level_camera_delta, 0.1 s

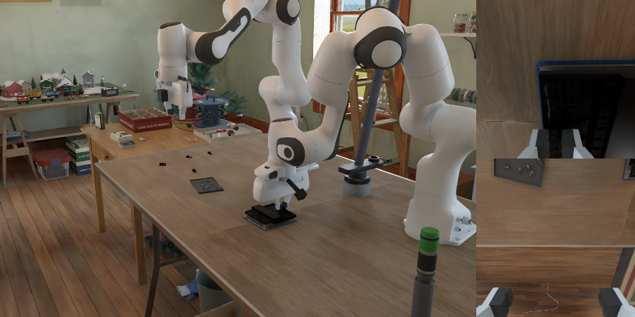R -211 311 1520, 0 100 0, 53 0 -85, 80. L 132 596 1410, 1 100 1, -84 1 -54, 11. Camera 635, -1 30 96, 100 2 0

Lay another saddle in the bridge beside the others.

R500500500 L500503500500500500496
